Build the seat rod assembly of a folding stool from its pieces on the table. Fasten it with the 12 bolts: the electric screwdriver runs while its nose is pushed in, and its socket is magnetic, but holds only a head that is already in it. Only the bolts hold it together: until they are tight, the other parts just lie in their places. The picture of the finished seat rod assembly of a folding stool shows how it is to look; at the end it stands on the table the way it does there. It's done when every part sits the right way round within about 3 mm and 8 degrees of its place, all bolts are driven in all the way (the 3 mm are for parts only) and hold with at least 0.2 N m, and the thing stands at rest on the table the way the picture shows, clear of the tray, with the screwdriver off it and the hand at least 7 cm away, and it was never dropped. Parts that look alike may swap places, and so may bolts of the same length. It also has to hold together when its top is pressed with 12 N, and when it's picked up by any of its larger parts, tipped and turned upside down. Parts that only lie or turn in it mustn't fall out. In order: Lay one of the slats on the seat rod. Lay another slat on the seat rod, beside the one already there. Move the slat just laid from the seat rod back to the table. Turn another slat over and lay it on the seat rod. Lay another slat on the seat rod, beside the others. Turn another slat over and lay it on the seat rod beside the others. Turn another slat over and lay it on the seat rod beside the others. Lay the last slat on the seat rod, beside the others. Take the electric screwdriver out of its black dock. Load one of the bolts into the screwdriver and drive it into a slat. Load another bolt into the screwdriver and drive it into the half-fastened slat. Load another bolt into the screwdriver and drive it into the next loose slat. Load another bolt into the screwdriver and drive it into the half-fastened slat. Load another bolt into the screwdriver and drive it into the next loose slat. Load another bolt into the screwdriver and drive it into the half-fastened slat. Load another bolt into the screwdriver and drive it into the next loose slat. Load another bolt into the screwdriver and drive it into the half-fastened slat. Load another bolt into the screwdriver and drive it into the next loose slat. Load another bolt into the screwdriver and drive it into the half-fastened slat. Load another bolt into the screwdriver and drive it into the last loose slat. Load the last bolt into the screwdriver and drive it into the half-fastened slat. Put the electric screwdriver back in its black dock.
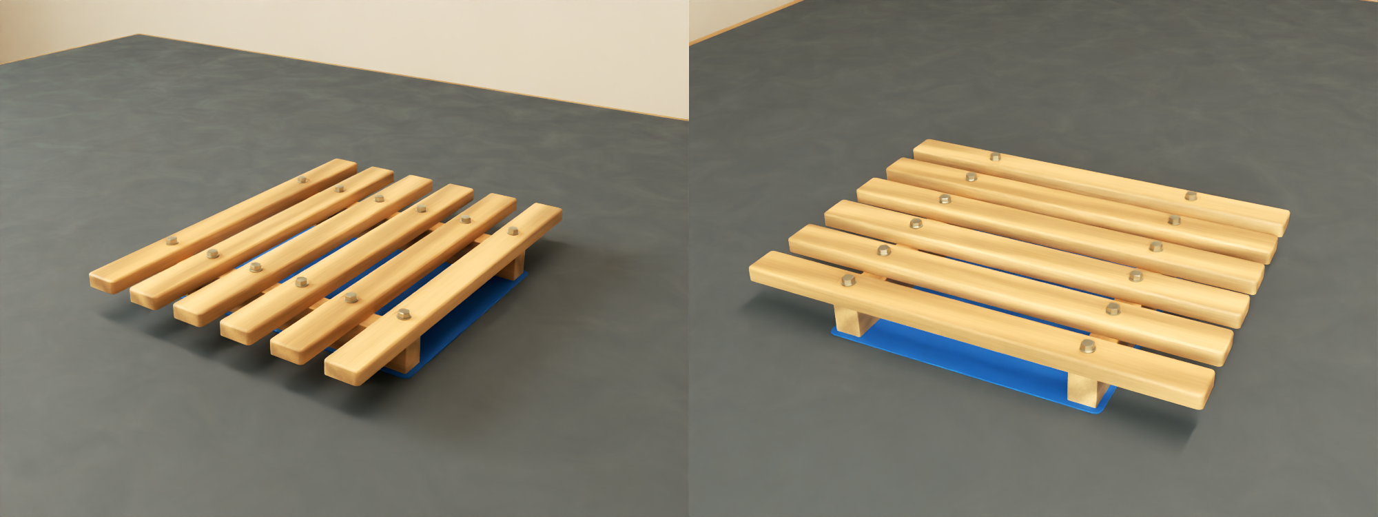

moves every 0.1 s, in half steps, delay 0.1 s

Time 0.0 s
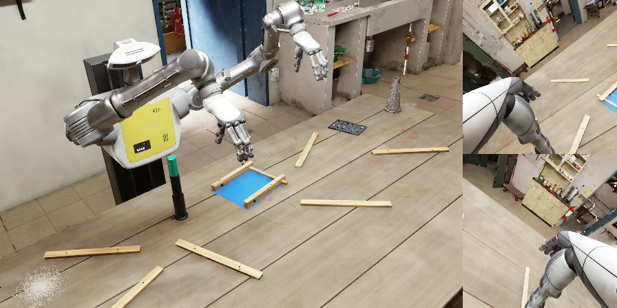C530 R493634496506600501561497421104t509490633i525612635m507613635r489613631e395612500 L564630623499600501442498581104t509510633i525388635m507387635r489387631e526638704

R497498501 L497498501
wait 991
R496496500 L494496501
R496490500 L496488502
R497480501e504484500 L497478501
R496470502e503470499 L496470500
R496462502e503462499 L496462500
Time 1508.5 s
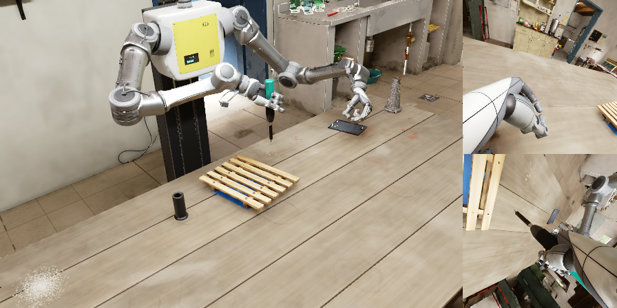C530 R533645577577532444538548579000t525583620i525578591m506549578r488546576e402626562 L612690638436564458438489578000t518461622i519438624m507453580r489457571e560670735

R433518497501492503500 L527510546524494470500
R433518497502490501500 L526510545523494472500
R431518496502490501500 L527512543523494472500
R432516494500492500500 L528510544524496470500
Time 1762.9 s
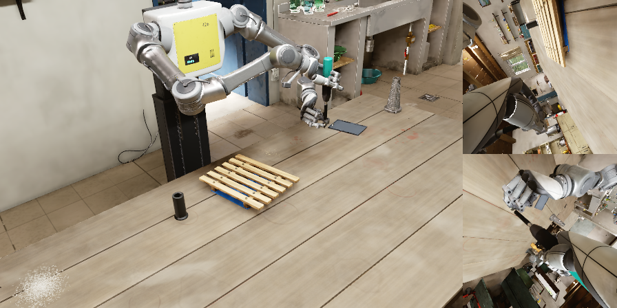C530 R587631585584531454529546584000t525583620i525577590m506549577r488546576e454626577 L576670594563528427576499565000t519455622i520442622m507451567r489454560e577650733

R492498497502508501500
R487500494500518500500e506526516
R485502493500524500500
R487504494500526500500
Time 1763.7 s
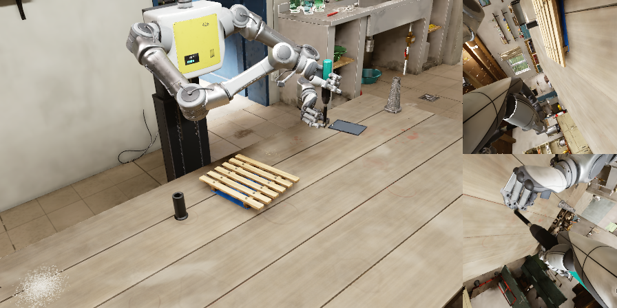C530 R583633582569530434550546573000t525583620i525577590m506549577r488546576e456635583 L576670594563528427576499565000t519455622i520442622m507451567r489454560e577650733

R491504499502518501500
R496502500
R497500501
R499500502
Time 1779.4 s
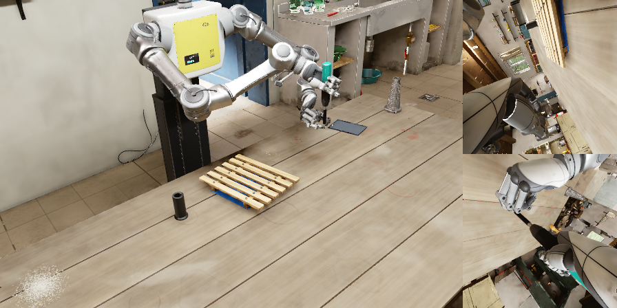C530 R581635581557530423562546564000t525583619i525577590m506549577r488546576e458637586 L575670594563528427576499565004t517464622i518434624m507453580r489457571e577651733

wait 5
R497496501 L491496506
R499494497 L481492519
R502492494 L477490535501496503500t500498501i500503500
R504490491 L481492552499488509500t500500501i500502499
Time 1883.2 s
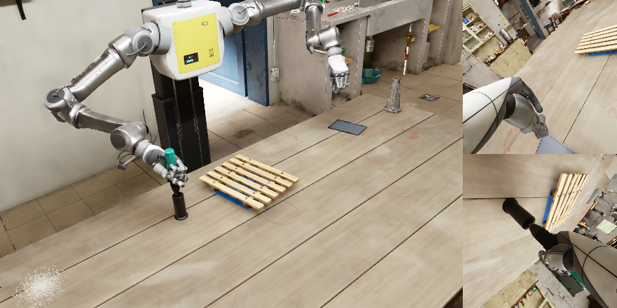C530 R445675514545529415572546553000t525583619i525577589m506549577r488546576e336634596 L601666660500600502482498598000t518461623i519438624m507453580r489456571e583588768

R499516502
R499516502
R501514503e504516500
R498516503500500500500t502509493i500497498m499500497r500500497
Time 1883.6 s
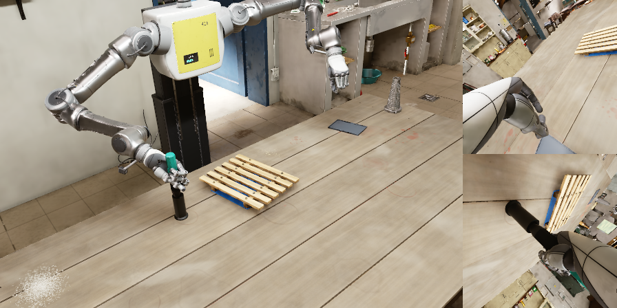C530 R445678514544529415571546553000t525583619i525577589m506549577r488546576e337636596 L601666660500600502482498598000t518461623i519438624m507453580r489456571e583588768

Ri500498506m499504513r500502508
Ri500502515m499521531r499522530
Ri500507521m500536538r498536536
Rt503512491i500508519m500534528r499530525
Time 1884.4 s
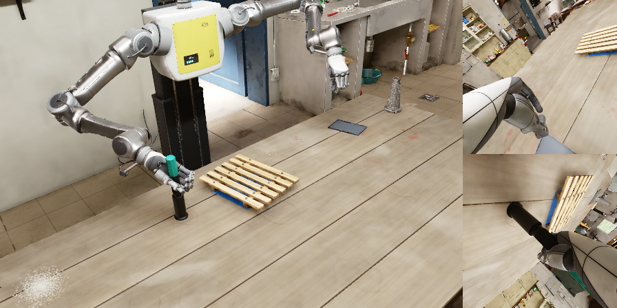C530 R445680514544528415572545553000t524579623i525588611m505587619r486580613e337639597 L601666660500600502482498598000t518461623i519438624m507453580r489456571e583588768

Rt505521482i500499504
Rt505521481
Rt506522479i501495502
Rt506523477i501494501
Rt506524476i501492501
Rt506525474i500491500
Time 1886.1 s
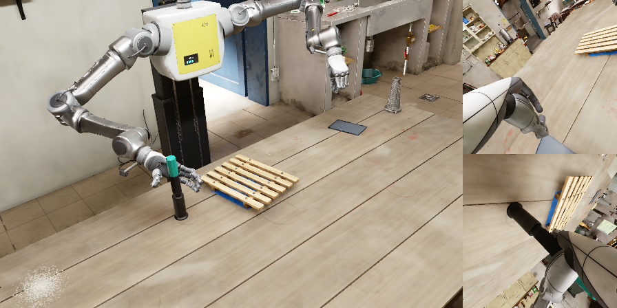C530 R445680514545529415572546553104t506467621i525639613m506638615r489636612e337638597 L601666660500600502482498598000t518461623i519438624m507453580r489456571e583588768

hold
hold
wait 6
R494498513
R488498530
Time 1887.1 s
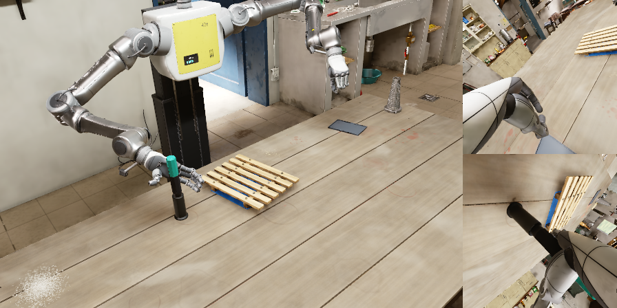C530 R445680514545528415572546553104t506461615i525642612m506643612r489643608e337638597 L601666660500600502482498598000t518461623i519438624m507453580r489456571e583588768

R484494544
R482490550
R477484561
R472480573
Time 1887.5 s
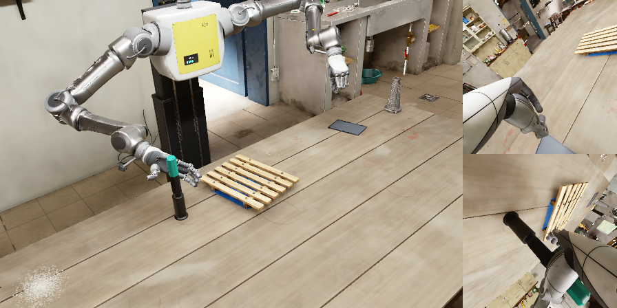C530 R443679521545529415572546553104t506461615i525642612m506643612r489643608e332639603 L601666660500600502482498598000t518461623i519438624m507453580r489456571e583588768

R472476580
R472474580e466506564
R478480564
R485486545
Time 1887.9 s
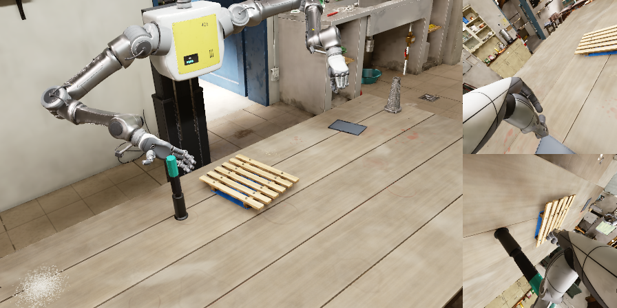C530 R436674539545529415571546553104t506461615i525642612m506643612r489643608e324640616 L601666660500600502482498598000t518461623i519438624m507453580r489456571e583588768

R491492525
hold
hold
hold
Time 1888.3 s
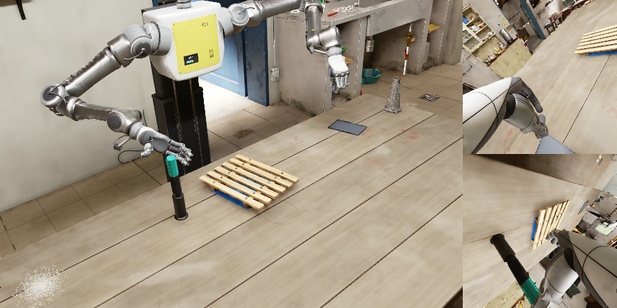C530 R434672545545529415572546553104t506461615i525642612m506643612r489643608e321639621 L601666660500600502482498598000t518461623i519438624m507453580r489456571e583588768

hold
hold
hold
hold
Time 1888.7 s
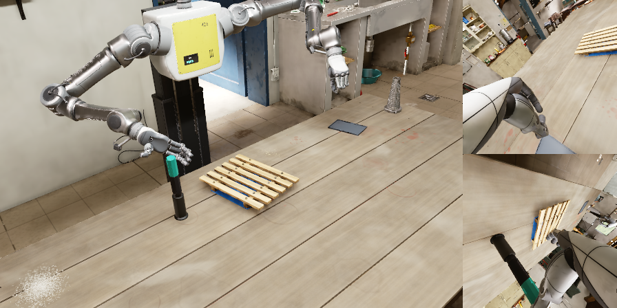C530 R434672545545529415572546553104t506461615i525642612m506643612r489643608e321639621 L601666660500600502482498598000t518461623i519438624m507453580r489456571e583588768

hold
R499498502
hold
hold
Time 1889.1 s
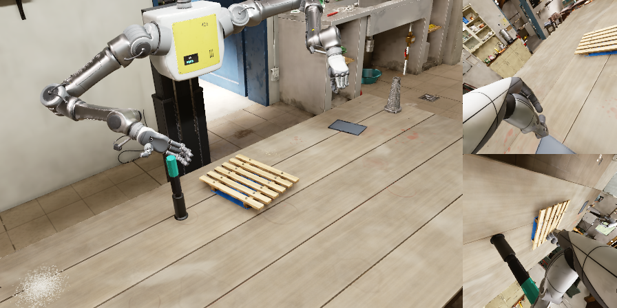C530 R434672545545529415572546553104t506461615i525642612m506643612r489643608e321640621 L601666660500600502482498598000t518461623i519438624m507453580r489456571e583588768

done
